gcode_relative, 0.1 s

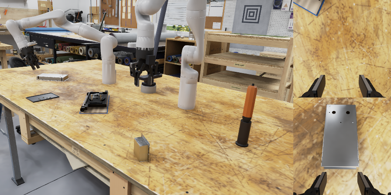R 390 -755 848, -27 33 -90, 77 64 0, 56. L 382 298 950, 0 0 -100, -98 22 0, 60. Camera 1137 976 1203, -72 -62 -31, -67 74 5

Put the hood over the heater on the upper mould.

T1 G91 G1 X0.1 Y-1.8 Z-4.1 A0.1 B0.0 C-0.2 S55.6
T2 G91 G1 X-1.9 Y-15.3 Z-5.2 A-0.1 B0.0 C-3.0 S60.3
